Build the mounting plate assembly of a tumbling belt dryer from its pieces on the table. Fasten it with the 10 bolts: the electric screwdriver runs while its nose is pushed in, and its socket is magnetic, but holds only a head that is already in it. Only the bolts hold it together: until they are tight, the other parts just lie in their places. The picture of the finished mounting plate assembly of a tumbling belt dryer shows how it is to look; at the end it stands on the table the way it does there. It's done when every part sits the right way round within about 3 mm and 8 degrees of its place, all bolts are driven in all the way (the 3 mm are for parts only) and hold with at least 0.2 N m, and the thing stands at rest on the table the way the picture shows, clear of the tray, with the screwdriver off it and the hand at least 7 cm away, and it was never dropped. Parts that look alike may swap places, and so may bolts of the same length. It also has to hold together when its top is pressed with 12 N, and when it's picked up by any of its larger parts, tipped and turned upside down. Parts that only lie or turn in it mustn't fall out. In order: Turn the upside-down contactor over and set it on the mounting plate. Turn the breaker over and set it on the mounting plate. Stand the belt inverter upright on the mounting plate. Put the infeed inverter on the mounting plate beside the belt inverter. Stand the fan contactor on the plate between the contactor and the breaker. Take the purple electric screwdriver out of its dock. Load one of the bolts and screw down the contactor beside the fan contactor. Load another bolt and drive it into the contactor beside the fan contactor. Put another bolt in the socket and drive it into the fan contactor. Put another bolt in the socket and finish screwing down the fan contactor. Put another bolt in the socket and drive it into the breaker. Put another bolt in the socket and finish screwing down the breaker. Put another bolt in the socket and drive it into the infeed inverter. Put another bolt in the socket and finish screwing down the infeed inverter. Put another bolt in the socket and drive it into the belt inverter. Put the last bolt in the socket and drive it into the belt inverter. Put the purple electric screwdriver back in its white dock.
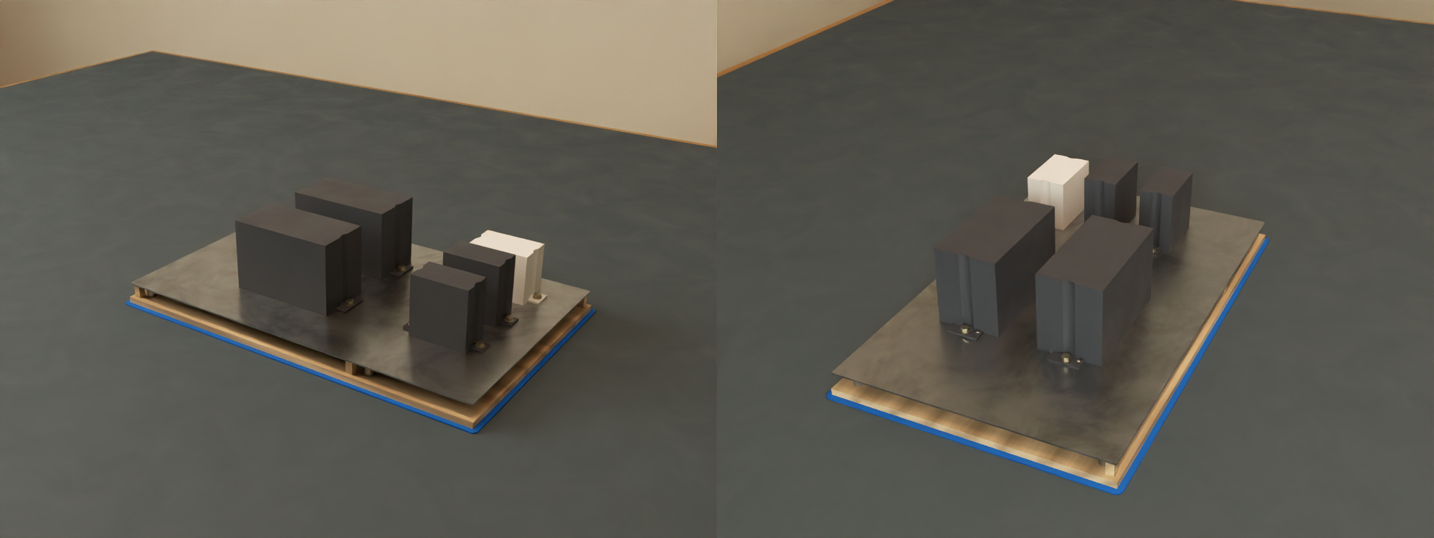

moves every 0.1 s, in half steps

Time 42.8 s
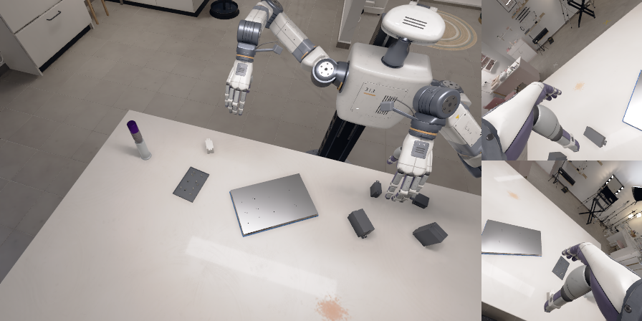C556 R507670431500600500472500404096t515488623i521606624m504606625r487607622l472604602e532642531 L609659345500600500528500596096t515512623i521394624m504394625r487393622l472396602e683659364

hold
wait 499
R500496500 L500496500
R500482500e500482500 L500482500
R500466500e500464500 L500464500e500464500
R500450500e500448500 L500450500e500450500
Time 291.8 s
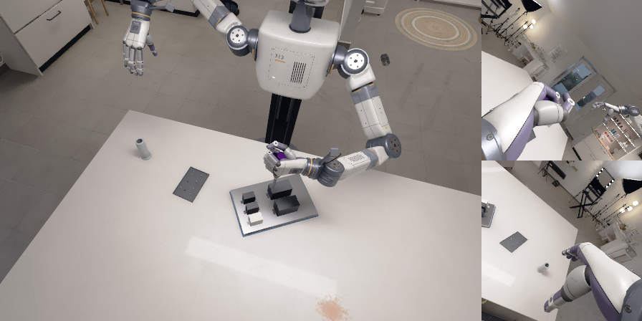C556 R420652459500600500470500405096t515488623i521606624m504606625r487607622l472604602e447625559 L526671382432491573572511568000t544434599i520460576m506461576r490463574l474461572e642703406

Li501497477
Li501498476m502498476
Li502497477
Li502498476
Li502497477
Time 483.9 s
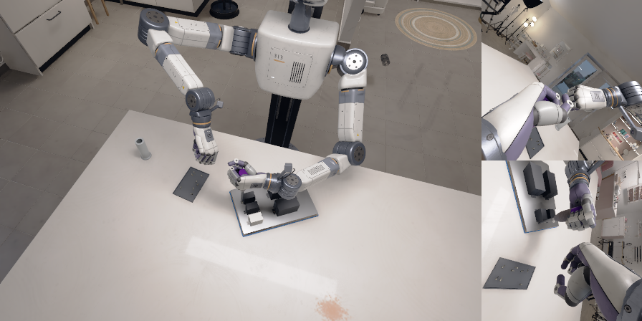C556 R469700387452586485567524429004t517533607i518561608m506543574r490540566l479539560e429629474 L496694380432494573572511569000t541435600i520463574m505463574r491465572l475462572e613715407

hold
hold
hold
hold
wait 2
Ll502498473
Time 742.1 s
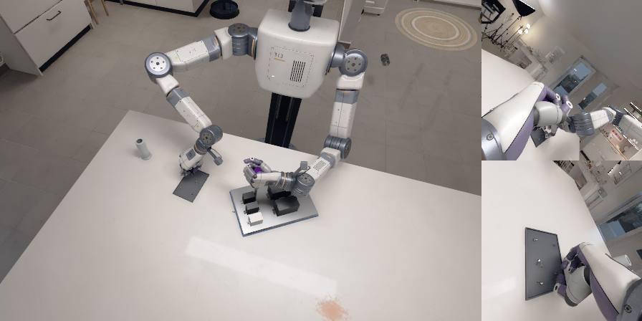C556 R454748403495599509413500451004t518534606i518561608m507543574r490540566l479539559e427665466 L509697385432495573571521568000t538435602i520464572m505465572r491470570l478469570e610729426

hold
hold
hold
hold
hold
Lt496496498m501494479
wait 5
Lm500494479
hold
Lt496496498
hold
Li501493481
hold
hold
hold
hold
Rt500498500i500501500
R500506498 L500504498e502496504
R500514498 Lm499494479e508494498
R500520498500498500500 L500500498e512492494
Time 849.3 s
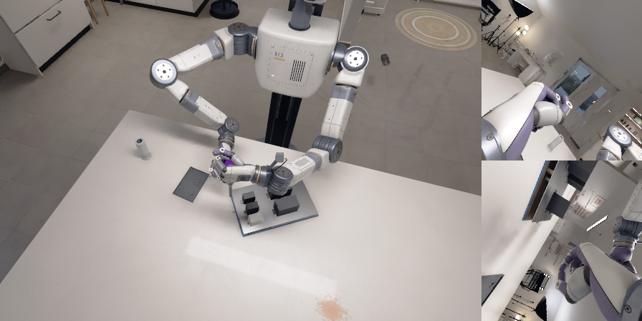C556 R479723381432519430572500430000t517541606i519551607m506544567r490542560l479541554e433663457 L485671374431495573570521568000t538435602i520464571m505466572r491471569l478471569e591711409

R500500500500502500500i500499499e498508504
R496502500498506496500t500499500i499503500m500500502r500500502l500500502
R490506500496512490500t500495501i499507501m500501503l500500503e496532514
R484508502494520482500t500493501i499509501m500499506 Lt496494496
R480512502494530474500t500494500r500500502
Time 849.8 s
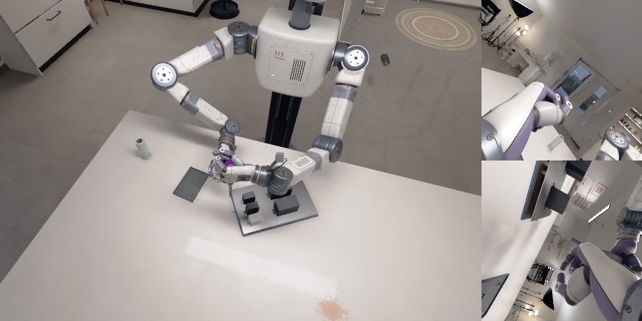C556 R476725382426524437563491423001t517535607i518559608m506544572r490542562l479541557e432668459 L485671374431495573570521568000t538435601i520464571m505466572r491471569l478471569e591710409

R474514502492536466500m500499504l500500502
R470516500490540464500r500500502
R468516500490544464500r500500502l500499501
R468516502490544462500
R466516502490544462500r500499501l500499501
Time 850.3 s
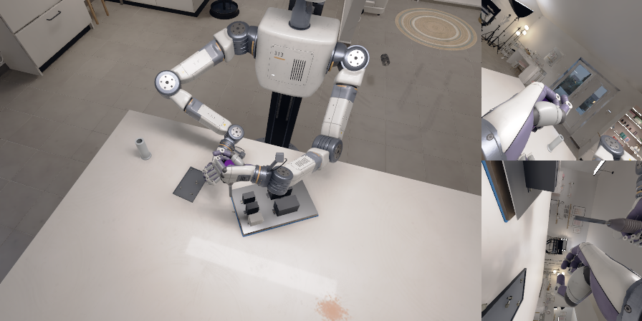C556 R468730383419546463526470408004t517533606i518561608m506544574r490541565l478540559e435678459 L485671374431495573570521568000t538434601i520464571m505466572r491471569l478471569e591710409

R464516504490544462500r500499501e506526500 Lt496495498
R464516504490544462500 Lr498488477
R464516504488544462500
R462516502490544462500
R464516502490544462500e502514506
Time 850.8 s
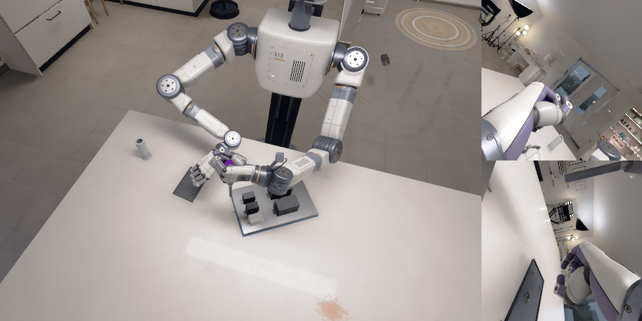C556 R459735385430570488477461411004t517533606i518561608m506544574r490540566l478539560e436684461 L485671374431495573570521568000t537435602i520464571m505466572r491471569l478471569e591711408

R464516502490542462500
R462516502490544462500
R460518501490544462500
R460518501490544462500e496504510
R460518503490542462500 Lt497495497
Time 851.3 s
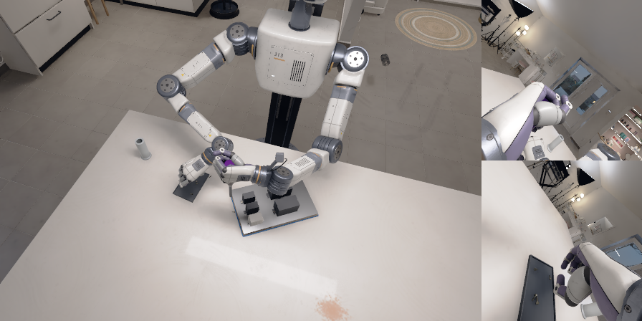C556 R451741386456590503434470431004t517533606i518561608m506544574r490540566l478539560e435687463 L485671374431495573570521568000t537435602i520464571m505466572r491471569l478471569e591711408

R460516501490542464500
R462520504490540464500e494504514
R466520504492536468500
R470520504494528474500
R480520504496520482500
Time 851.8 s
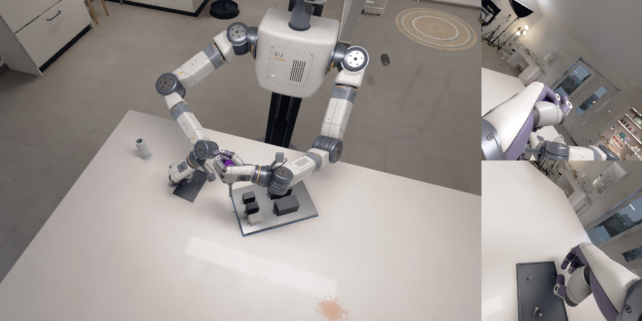C556 R443746387484598507410488457004t517533606i518561608m506544574r490540566l478539560e434688467 L485671374431495573570521568000t538435601i520464571m505466572r491471569l478471569e591711409

R490516502496512490500
R498510502
hold
R500500500
hold
R500500500
hold
hold
Lt496495498
Lr499488477
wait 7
Lt497495497
hold
hold
Rt500499500i499501500
R500504500t500497500i499502500
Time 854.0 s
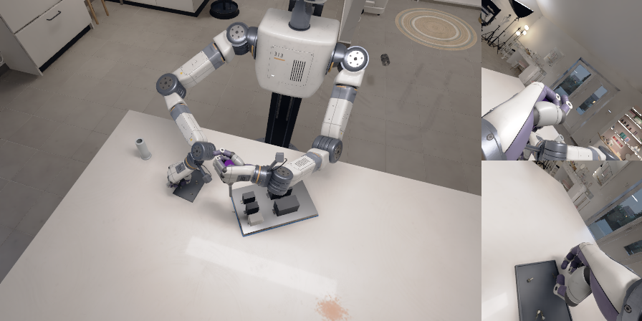C556 R442748387487599506409490460004t517533606i518561608m506544574r490540566l478539560e434689467 L485671374431495573570521568000t538435601i520464571m505466572r491471569l478471569e591711409

R500512500
R500520500
R500526500i500501500 Li502492484
R500526500
R498522498
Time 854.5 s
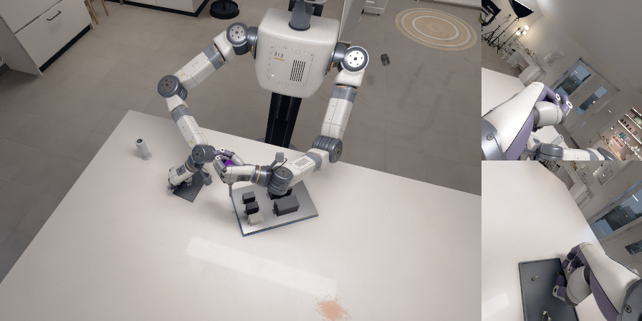C556 R442753387487599506409490460008t517530606i518563608m506544574r490540566l478539560e435691467 L485671374431495573570521568000t538435601i520464571m506466572r491471569l478471569e591711409

R498516498500502500500
R500512498
R502512500
hold
Rt501500501
hold
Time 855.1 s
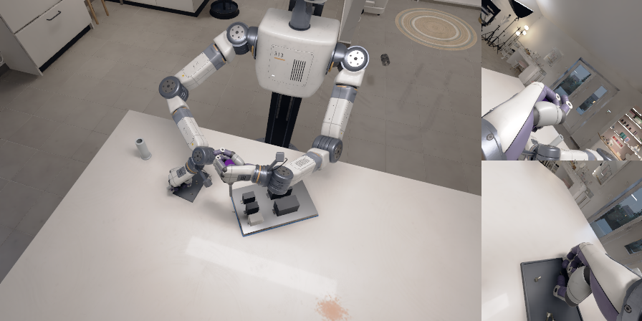C556 R442755386486599505408490461007t517532606i518563607m506544574r490540566l478539560e436692467 L485671375431495573570521568000t538435601i520464571m506466572r491471569l478471569e591711409

Rt502499502
Li501492484
Ri499502502
Rt502498502
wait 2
Rt502498503
R498510504t502497503
R498508504 Lt496495498
hold
Rt501499501i500501501
Rt500502499i500498499m500500499l501500499
Rt500505498i501495498m500500497r500500497l501500497 Lt496494497r498488477
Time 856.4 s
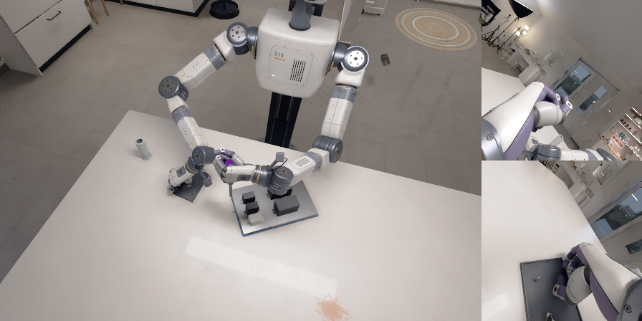C556 R442754386487599505408490461006t518532606i518563608m506544574r490540566l479539559e436692467 L485671375431495573570521568000t538435602i520464571m506466572r491471569l478471569e591711409

Rt500506498i501494498
Rm500500497r500500497l501500497
Rt500503499i500497499m500500497r500500497l500500498
Rm500500497l500500498
R500504502t500502500i500498500m500500497r500500497l500500498
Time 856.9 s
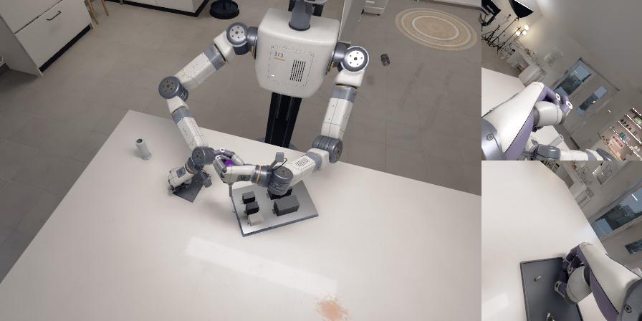C556 R442755386487599506408490461000t518539603i519556605m507544569r490540561l479539555e436692467 L485671374431495573570521568000t538435602i520464571m506466572r491471569l478471569e591711409

Rt499496503i499503503m500500505r500500504l500500504
Rt500497502i500502502r500500506
Rt500497503i500502503m500500502r500500502l500500502
Ri499502502m499500502r500500502l500500502
Rt500497503
Rt500499501i500500501l500500501 Lt496494496
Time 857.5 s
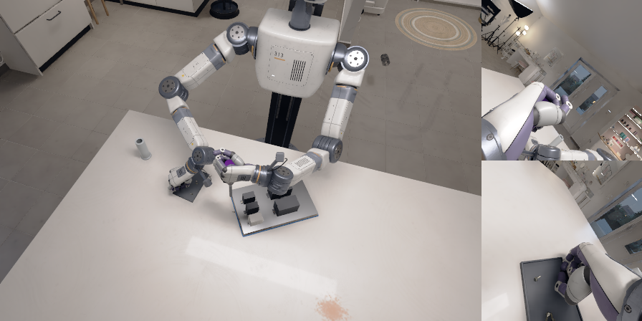C556 R442755386486599506408490461000t518538605i519557607m506543574r490540566l479539560e436692467 L485671375431495573570521568000t538435602i520464571m506466572r491471569l478471569e591711409

Rt500502499i500497499m500500499r500500499l500500499
Rt501505498i501495498m500500497r500500497l501500497
Lt497494497
Ri501497499m500500497r500500497l501500497
Rt500503499m500500497r500500497
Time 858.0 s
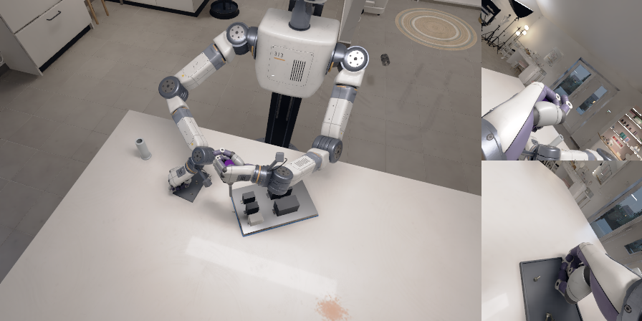C556 R442755386486599506408490461000t518541604i519554606m506543570r491540562l479539556e436692467 L485671375431495573570521568000t538435601i520464571m506466572r491471569l478471569e591711409

Ri500497499m500500497l500500498
Rm500500497r500500497l500500498
R502504502t500503499i500496499m500500497l500500498
Rm500500497r500501497l500501498
Rt501504498m500500497l500501498
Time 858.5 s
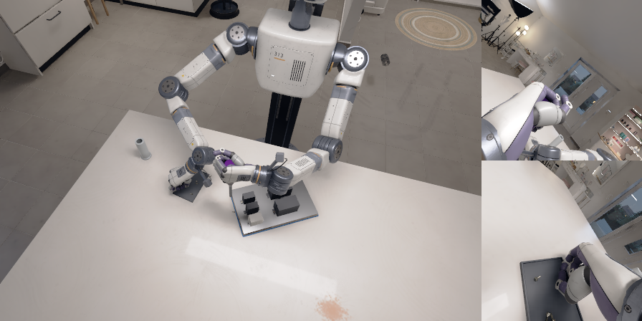C556 R442755386486599506408490461000t518541605i519554607m506543565r491540558l479540553e436692467 L485671374431495573570521568000t538435602i520464571m506466572r491471569l478471569e591711409

R500502502i501495498m500501498r499501498
Rt500505498r499501499l500501499
R500500502m500501499
R500498502m500501499r500502499l500501499 Lr499488477
R500496502
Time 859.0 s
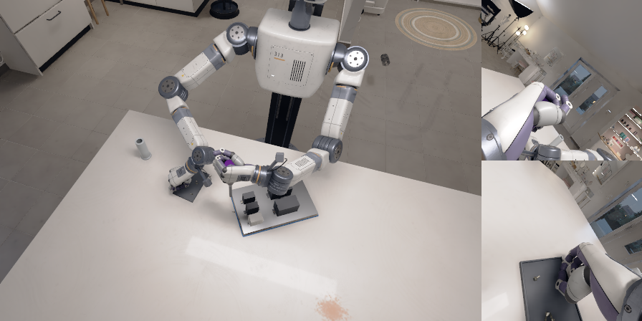C556 R442755387487599506408490461000t518541605i519554607m506545563r490542556l478541551e436692467 L485671374431495573570521568000t538435602i520464571m506466572r491471569l478471569e591711409

R500494500
R500490500 Lm499493482
hold
Ll500488475
R500498500
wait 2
Ll499489475
hold
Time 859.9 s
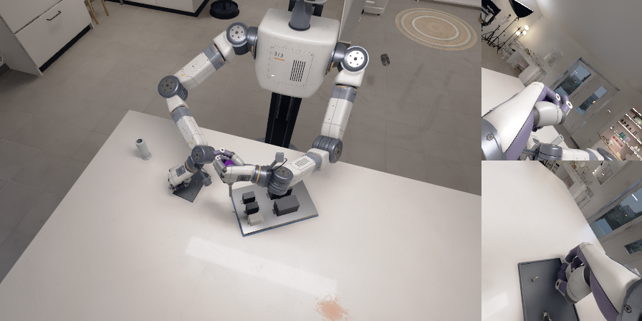C556 R442753387487599506408490461000t518541606i519554607m506545563r490543556l478541551e435692467 L485671374431495573570521568000t538435602i520464571m505466572r491471569l479471569e591711409

R500494500t500503498i500497498 Lm500493482
R500484500 Lt496495497
R502478500t500502499
R502478500i500498499m500500501r500500501l500500501e492486498
R500486500m500500502
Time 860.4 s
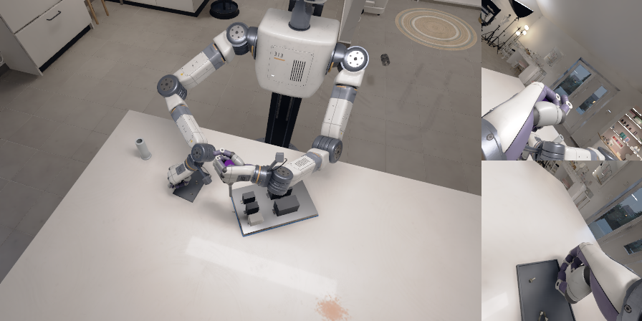C556 R442750386487599506408490461000t518541606i519554607m506545563r490543556l478541551e435690467 L485671374431495573570521568000t538435601i520464571m505466572r491471569l478471569e591711408

Rr500500501
Rm500500502r500500501l501499501
Rr500499501
Rr500499501l501499501 Lt496495498
Rm500500501r500500501l500500501 Li501492484
hold
Rl500500501
hold
Rm500500501
Rr500500501
hold
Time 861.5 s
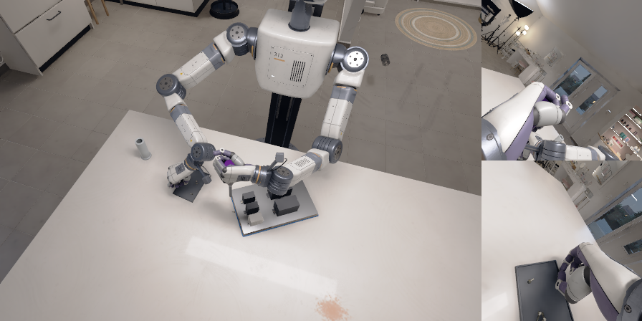C556 R442749386487599506408490461000t518541606i519554607m506544567r490542560l478540554e434689467 L485671374431495573570521568000t537435602i520464571m505466572r491471569l478471569e591711408

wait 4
Lt497495497l499489475
Lr498488477
hold
R502498502
R502494502500498502500
R502490500500496504500
R506486500502492506500
R512484500504488510500
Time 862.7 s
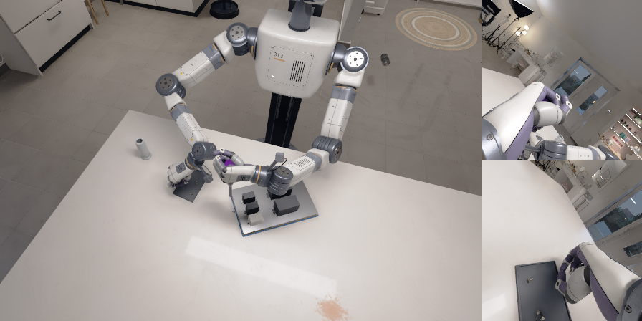C556 R443747387484599506410488459000t518541606i519554607m506544567r490542560l479540554e434689467 L485671374431495573570521568000t538435601i520464571m505466572r491471569l478471569e591711408

R518482498506484514500
R522482498506482518500
R526482498508478520500
R528482498508476522500
R528486500508474524500
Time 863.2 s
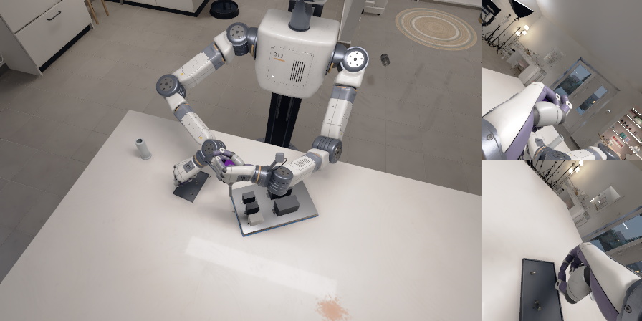C556 R447743386468594508421478443000t518541606i519554607m506544567r490542560l479540554e435687464 L485671374431495573570521568000t538435601i520464571m505466572r491471569l478471569e591711408

R528488500508474524500
R528488498508474524500
R526488498508474524500
R526488500508474524500e504488486
R526488500508474524500
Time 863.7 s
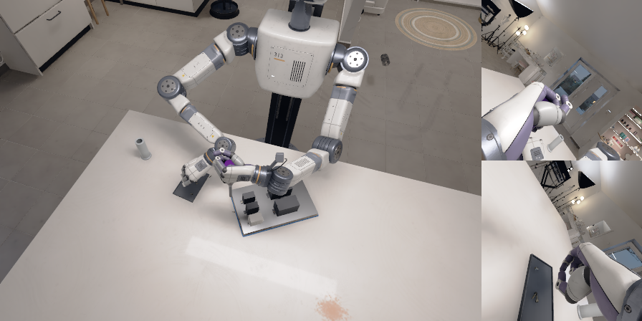C556 R453739386447585504443468425000t518541606i519554607m506544567r490542560l479540554e436686460 L485671374431495573570521568000t538435601i520464571m505466572r491471569l478471569e591711408

R526488498508474524500
R526488498508474524500 Lm500493482
R526486498508474524500
R528486500510474524500
R528488502510474524500
